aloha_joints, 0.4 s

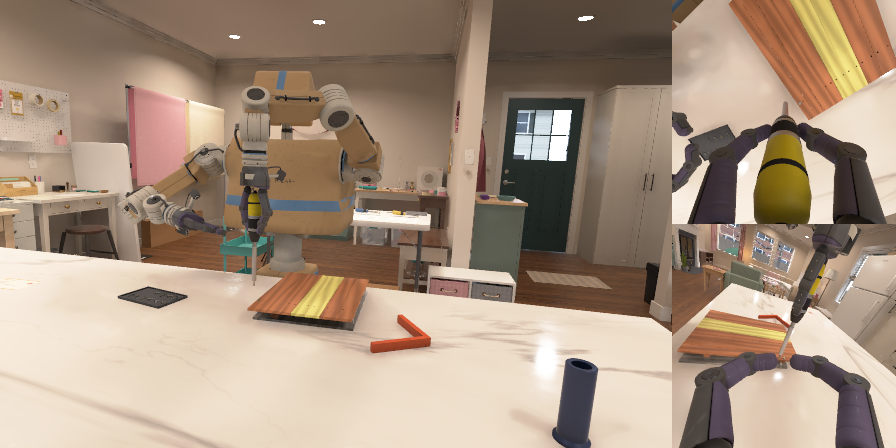R joints 37 47 -43 120 -34 6 131, 388 -52 180, 25 95 -17, 94 -19 30, 12, tips 0 -15 130, 0 14 131. L joints 127 -6 -117 66 -77 44 39, 437 74 210, -2 -1 -100, 50 86 -1, 25, tips 0 22 145, 0 -20 146. Torso joints 410. Base. Camera 1327 491 378, -96 -23 -16, -24 97 4
[2.213, -0.111, -2.034, 1.151, -1.342, 0.762, 0.681, 0.20, 0.000, 0.022, 0.145, 0.000, -0.020, 0.146, 0.640, 0.815, -0.745, 2.089, -0.595, 0.109, 2.279, 0.10, 0.000, -0.015, 0.130, 0.000, 0.014, 0.131, 0.410, 0.000, 0.000, 0.000]

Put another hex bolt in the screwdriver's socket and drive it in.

[2.229, -0.122, -2.232, 1.058, -1.238, 0.897, 0.674, 0.08, 0.000, -0.001, 0.136, 0.000, 0.014, 0.129, 1.291, 0.719, -1.140, 1.567, -1.226, 0.425, 1.775, 0.00, 0.000, -0.006, 0.124, 0.000, -0.005, 0.120, 0.411, 0.000, 0.000, 0.000]
